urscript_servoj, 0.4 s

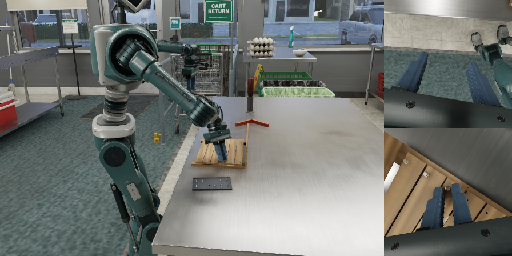R joints 48 28 -87 97 36 -95 139, 399 -162 35, 15 -35 -92, -92 -39 0, 13. L joints 72 76 -80 119 83 -86 13, 373 336 230, 0 0 -100, -50 -86 1, 56. Torso joints 474. Base. Camera -9 -1483 631, 19 93 -32, 98 -21 -2
servoj([0.8391, 0.4952, -1.5138, 1.6866, 0.6299, -1.6653, 2.4337]) # right
rq_move(225) # right
servoj([1.2609, 1.3244, -1.3988, 2.0712, 1.4475, -1.4936, 0.2213]) # left
rq_move(125) # left
set_torso([0.474])
set_base([0.000, 0.000, 0.0000])

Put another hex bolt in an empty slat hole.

servoj([0.8508, 0.5148, -1.4801, 1.7283, 0.6658, -1.6951, 2.4351]) # right
set_base([0.000, 0.000, -0.0003])
